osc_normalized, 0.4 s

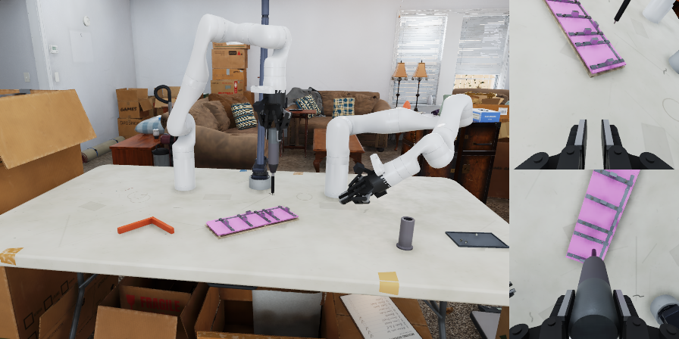R 335 86 309, -1 0 -100, -55 -84 1, 37. L 373 338 104, -20 -78 -59, -92 -6 39, 14. Camera 1583 190 542, -95 -13 -28, -13 99 0

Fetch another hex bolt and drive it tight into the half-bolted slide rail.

[-0.042, -0.102, -0.142, 0.004, -0.001, 0.322, 1.00, 0.035, 0.591, -0.012, 0.413, 0.225, 0.313, 0.74]
